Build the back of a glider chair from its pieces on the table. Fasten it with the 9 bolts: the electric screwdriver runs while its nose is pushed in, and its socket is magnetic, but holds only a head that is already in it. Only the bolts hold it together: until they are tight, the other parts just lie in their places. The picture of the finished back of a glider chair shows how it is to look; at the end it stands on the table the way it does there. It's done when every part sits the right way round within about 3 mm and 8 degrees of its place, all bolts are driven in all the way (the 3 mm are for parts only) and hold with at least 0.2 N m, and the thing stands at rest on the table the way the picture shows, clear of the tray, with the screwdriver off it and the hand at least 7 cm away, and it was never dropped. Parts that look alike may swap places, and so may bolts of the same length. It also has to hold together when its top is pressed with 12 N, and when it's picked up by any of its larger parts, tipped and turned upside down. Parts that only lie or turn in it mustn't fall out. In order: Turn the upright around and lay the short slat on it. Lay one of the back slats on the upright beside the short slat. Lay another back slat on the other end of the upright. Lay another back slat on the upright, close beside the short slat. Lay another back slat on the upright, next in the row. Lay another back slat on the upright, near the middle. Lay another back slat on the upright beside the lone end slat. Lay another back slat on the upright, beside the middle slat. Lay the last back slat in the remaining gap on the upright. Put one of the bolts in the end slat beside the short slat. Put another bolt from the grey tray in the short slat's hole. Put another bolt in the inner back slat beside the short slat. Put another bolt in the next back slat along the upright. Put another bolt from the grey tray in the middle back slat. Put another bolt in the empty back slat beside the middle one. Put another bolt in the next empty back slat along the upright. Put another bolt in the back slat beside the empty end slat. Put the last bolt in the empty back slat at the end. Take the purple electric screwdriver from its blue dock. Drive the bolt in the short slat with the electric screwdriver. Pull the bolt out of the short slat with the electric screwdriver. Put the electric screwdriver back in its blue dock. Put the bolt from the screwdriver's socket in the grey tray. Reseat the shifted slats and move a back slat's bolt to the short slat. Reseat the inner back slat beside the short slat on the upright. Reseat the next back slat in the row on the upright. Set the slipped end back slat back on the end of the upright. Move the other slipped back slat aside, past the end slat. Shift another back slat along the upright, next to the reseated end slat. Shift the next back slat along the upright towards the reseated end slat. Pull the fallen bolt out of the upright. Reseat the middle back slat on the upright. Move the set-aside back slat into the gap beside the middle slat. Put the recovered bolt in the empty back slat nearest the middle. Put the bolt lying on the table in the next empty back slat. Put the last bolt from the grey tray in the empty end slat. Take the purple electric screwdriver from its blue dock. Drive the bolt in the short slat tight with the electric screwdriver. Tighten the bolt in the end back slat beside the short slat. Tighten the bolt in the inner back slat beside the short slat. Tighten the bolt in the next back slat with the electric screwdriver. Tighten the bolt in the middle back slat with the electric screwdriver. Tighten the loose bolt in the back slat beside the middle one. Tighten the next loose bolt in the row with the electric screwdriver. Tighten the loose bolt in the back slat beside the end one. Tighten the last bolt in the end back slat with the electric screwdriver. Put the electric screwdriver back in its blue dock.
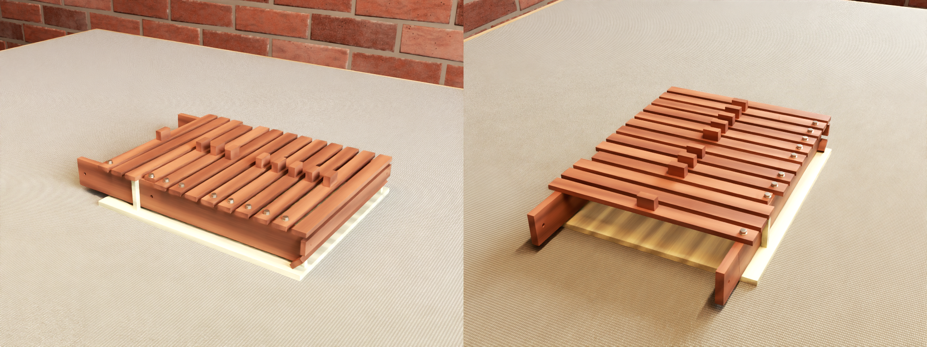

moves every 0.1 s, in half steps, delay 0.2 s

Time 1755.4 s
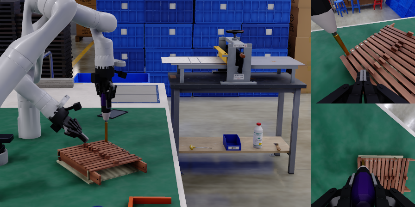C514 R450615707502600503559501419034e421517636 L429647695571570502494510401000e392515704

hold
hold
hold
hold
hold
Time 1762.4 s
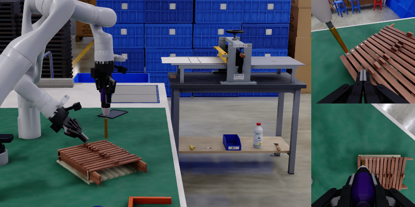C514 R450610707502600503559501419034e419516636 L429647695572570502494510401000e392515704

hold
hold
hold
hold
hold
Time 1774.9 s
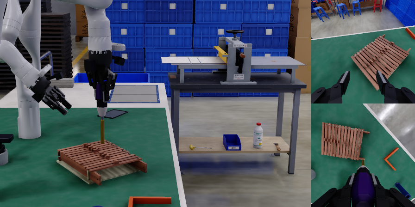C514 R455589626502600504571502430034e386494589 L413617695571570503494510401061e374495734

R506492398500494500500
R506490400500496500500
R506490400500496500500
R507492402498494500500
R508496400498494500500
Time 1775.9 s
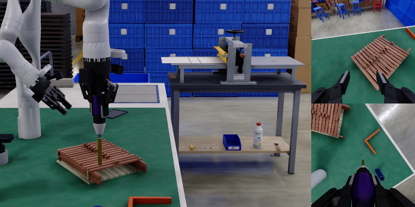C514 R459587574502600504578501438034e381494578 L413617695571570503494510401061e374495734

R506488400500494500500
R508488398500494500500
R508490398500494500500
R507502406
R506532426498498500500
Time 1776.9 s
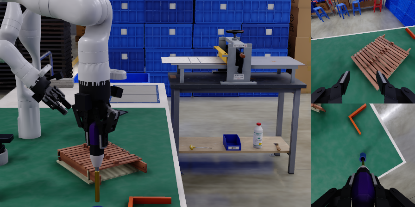C514 R462595527501600504583502444034e390504556 L413617695571570503494510401061e374495734

R500558502
R501554504
R501548504
R500540502
R500534500
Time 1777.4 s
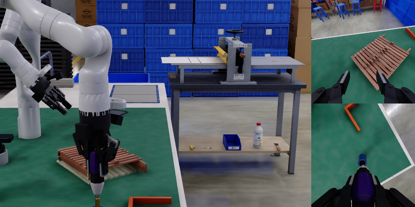C514 R462613528501600504583501444034e392506552 L413617695571570503494510401061e374495734

R500528500
R500524500
R500518500
R500512500
R500506500
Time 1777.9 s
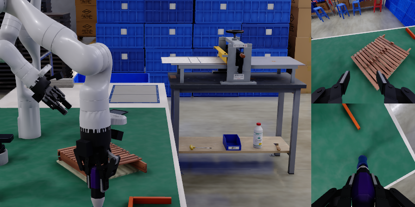C514 R462622528501600504583501444034e394508549 L413617695571570503494510401061e374495734

R502504500
R502506500
hold
hold
hold
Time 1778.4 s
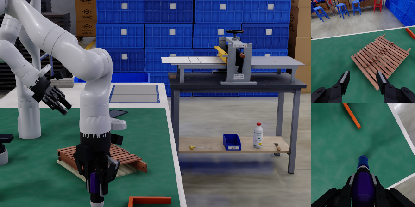C514 R462625528500600504583502444034e395509548 L413617695571570503494510401061e374495734

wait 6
R504502499500500498522
hold
hold
hold
hold
hold
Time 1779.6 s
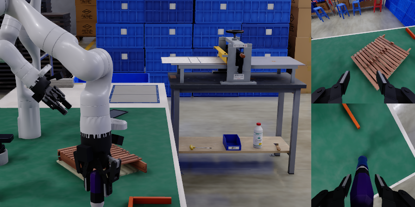C514 R462625528501600504583502444056e395509548 L413617695571570503494510401061e374495734

R500492500
R500474500
R500452498
R498432498
R498424500
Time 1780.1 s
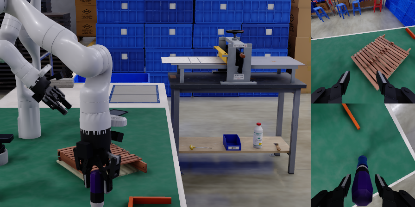C514 R462621528501600504583501444056e394509549 L413617695571570503494510401061e374495734

R500424502
R500440502
R500456500
R500470500
R500484500
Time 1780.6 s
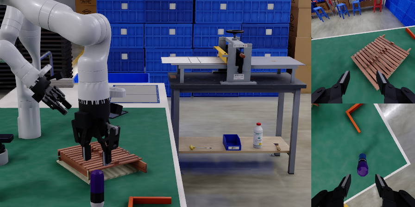C514 R462603528502600504583501444056e390504554 L413617695571570503494510401061e374495734

R500494500
hold
hold
hold
hold
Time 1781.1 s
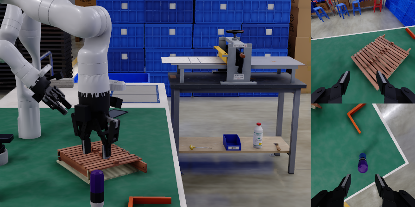C514 R462600528501600504583501444056e390504555 L413617695571570503494510401061e374495734

hold
hold
hold
hold
hold
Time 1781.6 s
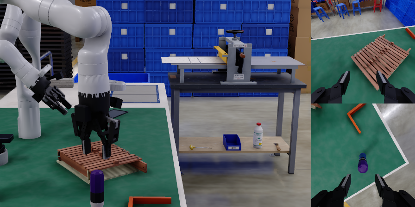C514 R462600528501600504583501444056e390504555 L413617695571570503494510401061e374495734

done
